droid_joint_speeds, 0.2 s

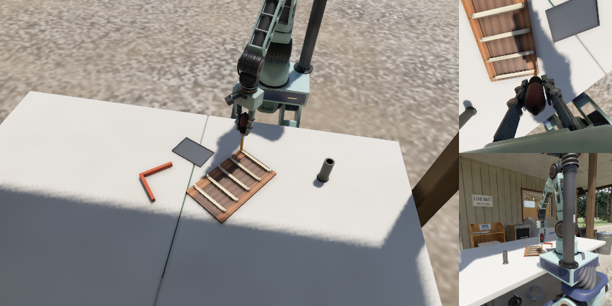R joints -1 6 -16 128 2 45 13, 368 -89 148, 2 -1 -100, -49 -87 0, 30. Torso joints 279. Base. Camera 1290 -49 1035, -66 -6 -75, -15 99 5

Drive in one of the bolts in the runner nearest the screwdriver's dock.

[0.27, -0.04, -0.08, 0.08, 0.45, -0.06, -0.67, 0.99, 0.000, 0.000, 0.000, 0.00]
